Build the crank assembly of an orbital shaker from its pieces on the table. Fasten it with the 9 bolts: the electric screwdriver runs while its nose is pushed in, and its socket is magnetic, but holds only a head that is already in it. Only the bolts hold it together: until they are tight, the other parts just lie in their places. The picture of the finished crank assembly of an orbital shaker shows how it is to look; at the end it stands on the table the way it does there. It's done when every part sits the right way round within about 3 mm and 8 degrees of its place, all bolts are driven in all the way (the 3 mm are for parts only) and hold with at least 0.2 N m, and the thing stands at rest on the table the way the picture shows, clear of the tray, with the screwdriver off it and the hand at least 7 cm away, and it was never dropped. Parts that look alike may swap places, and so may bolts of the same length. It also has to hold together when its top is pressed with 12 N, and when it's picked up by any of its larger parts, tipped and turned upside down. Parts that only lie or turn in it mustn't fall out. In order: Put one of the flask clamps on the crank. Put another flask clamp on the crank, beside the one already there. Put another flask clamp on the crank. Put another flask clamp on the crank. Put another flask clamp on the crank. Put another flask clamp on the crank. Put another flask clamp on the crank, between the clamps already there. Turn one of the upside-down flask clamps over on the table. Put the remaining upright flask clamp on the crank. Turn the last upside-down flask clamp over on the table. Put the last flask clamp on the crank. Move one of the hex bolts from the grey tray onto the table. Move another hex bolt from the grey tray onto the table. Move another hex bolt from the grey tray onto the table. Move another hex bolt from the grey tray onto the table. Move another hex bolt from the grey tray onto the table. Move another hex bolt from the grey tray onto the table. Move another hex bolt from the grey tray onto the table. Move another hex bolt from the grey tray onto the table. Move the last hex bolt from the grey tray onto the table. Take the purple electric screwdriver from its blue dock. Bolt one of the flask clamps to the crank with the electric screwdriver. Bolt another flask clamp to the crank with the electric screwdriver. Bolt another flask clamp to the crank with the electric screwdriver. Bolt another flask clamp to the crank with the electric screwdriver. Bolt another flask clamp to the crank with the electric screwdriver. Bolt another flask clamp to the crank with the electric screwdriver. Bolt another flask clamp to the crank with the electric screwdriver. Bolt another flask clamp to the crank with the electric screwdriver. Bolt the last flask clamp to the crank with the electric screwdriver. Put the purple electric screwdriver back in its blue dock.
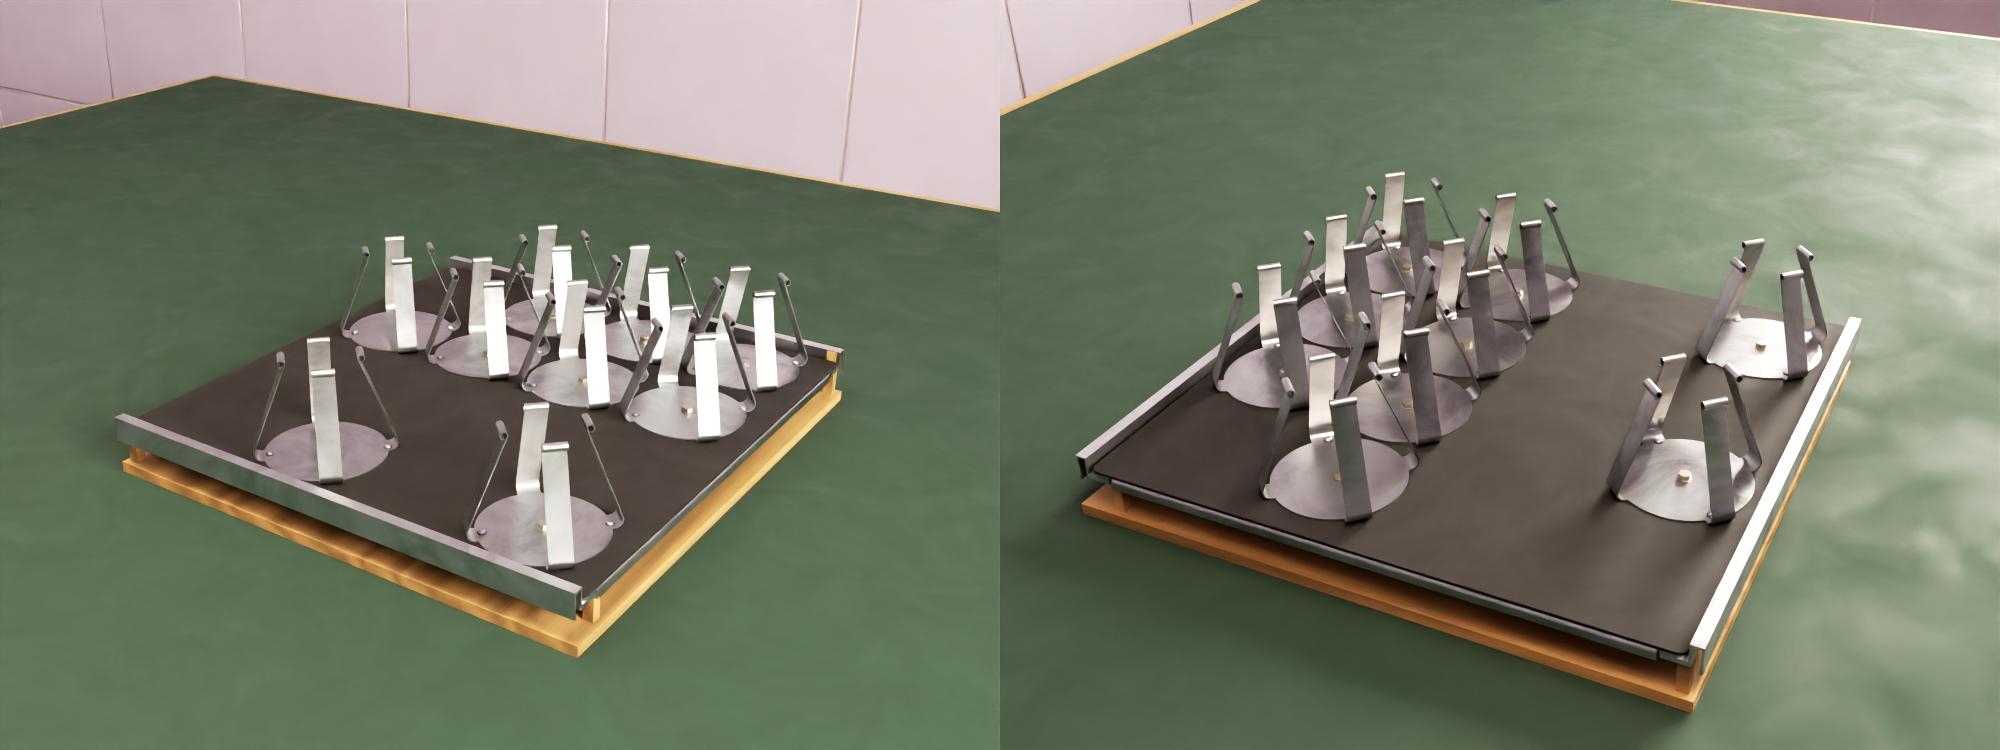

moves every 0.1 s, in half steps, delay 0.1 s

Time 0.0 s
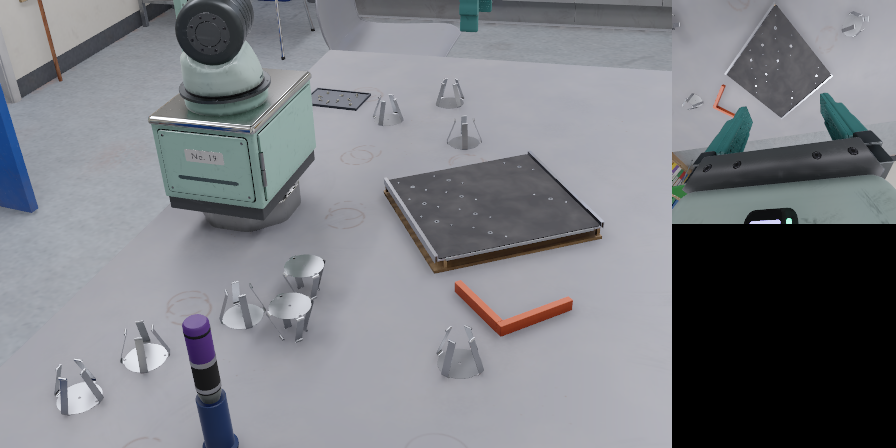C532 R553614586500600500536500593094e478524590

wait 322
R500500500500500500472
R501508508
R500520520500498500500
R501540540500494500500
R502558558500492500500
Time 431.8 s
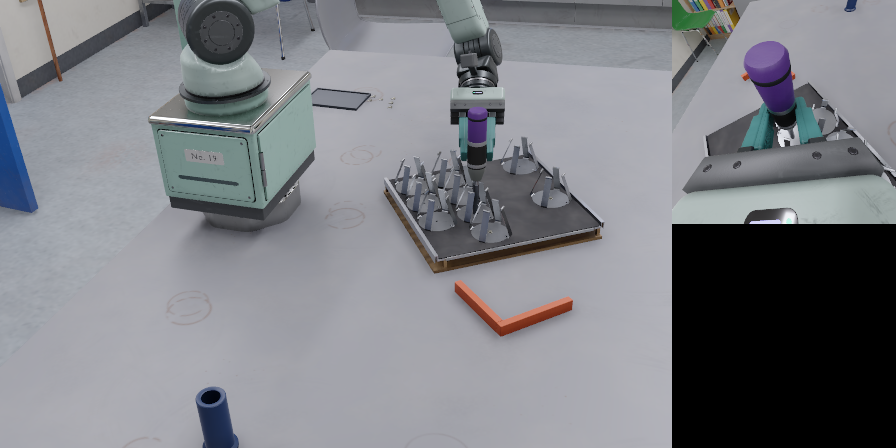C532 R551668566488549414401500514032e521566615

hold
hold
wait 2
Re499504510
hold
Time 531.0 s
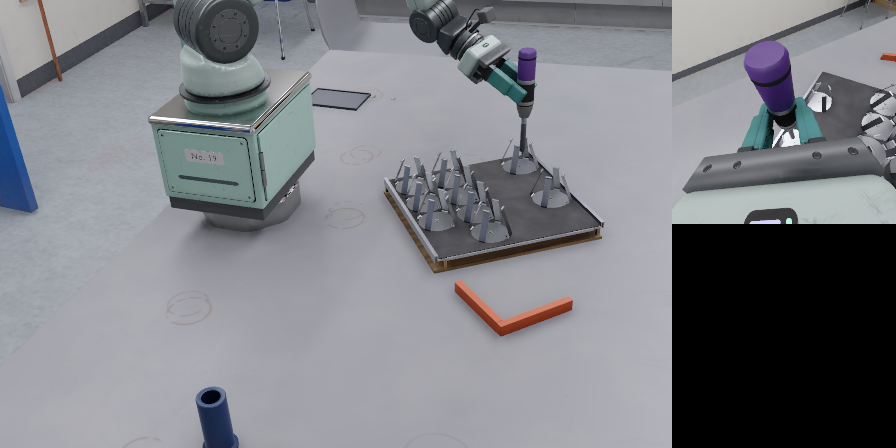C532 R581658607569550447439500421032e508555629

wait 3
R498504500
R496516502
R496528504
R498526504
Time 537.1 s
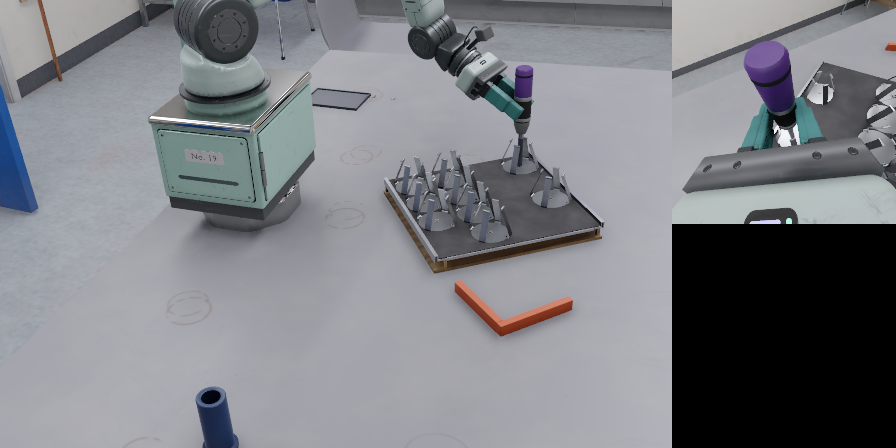C532 R580667608569550447439499421032e512562631

hold
hold
R500506500
hold
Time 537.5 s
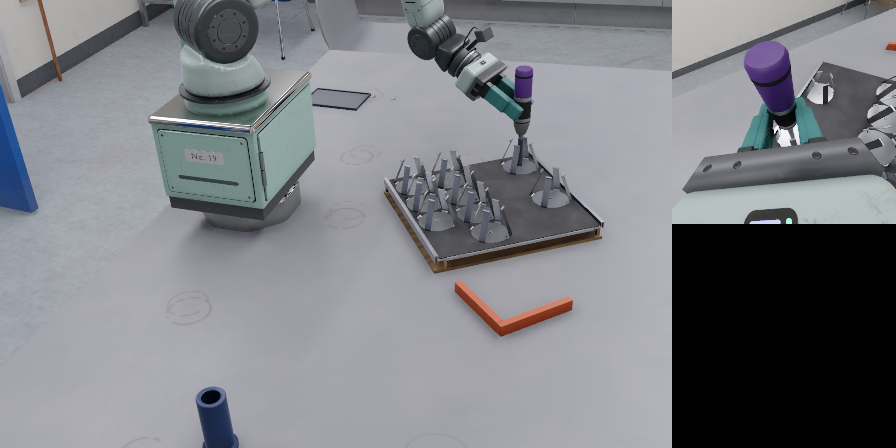C532 R580667608569550447439500421032e512562630

hold
hold
hold
R500506500
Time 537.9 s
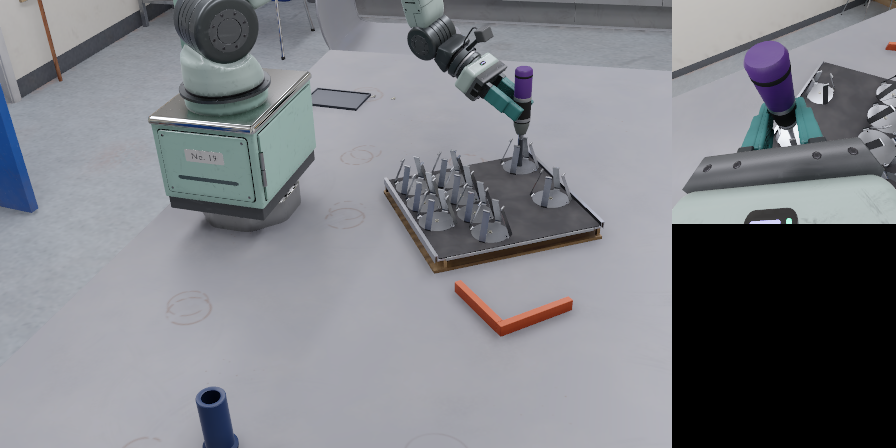C532 R580667608569550447439500421032e512562631

hold
hold
hold
R502506498
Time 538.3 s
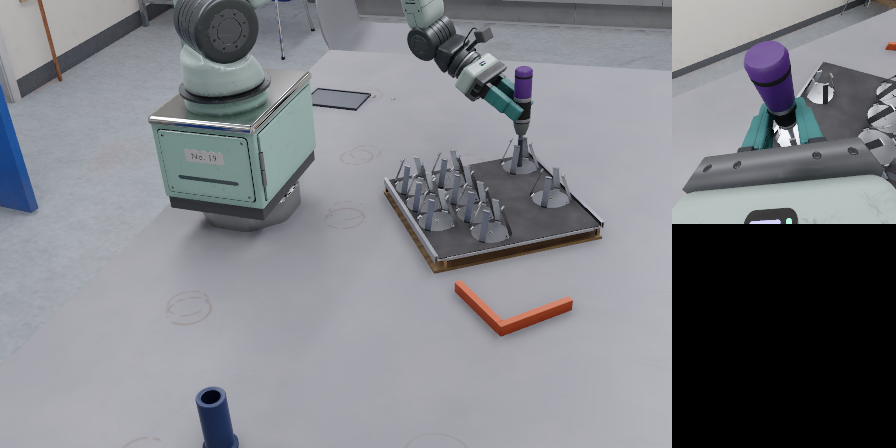C532 R580668608569549447439500421032e512562631

hold
hold
R500504500
hold
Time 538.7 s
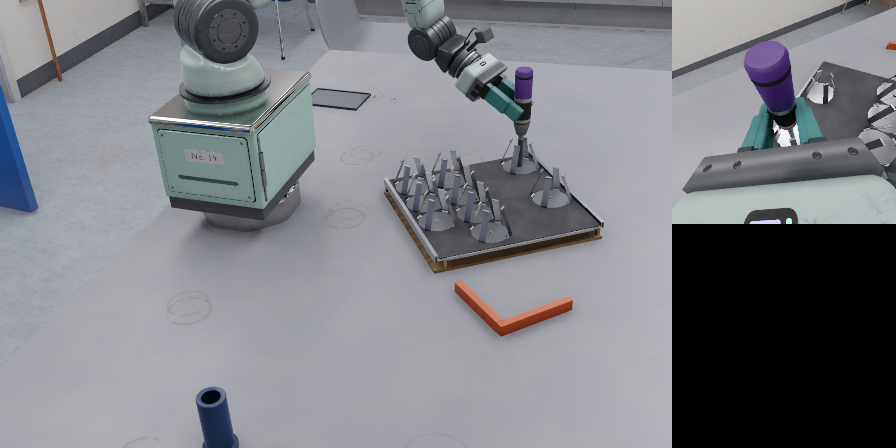C532 R580668607569550447439500421032e512562631

hold
hold
hold
Re507504491
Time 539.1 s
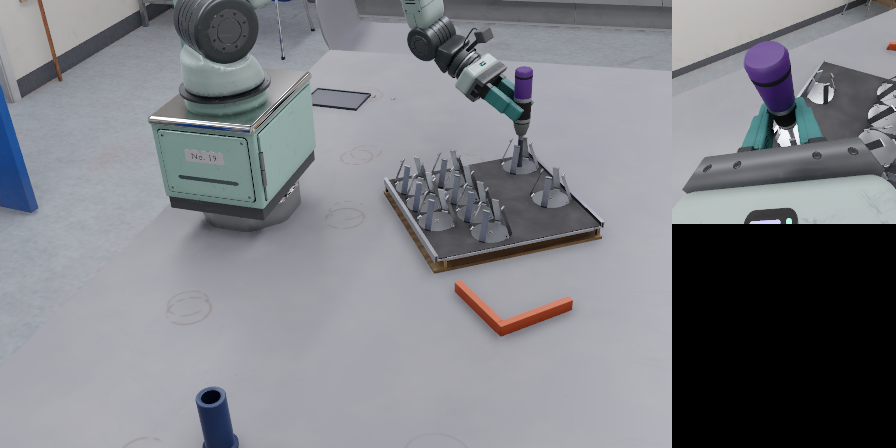C532 R580668608569550447439500421032e512562631

hold
hold
hold
R500496500
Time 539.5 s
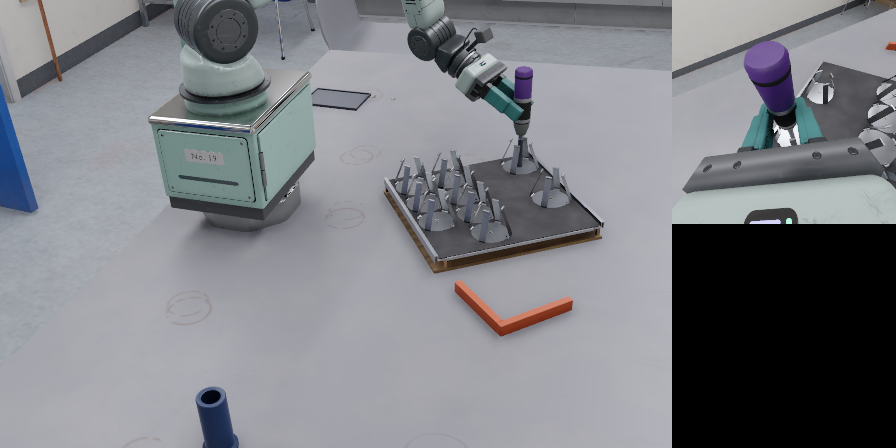C532 R580668608569550447439500421032e513562630

R500486498
R500474498
R502460498
R504456498
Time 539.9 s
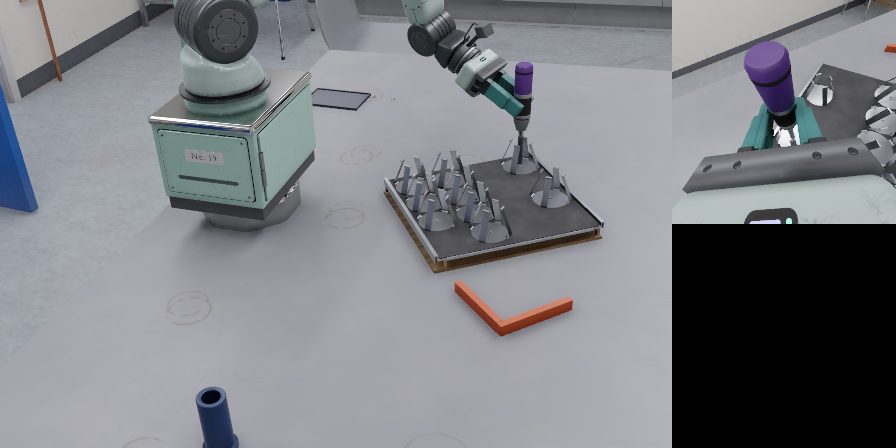C532 R580664607569550447439500421032e512560629

R506462496
R504476498
hold
R500498500
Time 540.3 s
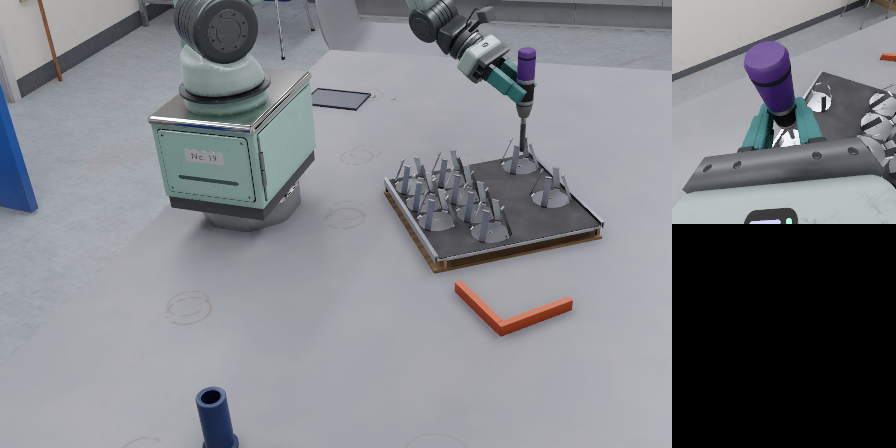C532 R581658607569550447439500421032e509555627

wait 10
R500488500
R500472498
R500454502
R497442510502500502500
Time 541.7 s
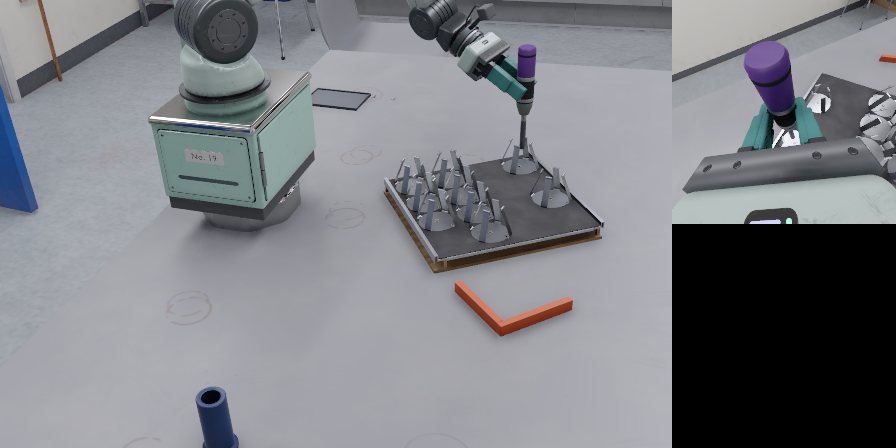C532 R581656607569550447439500421032e508553626

R490456529504498506500
R482486552509496511500
R476516576513494517500
R471530595516494523500
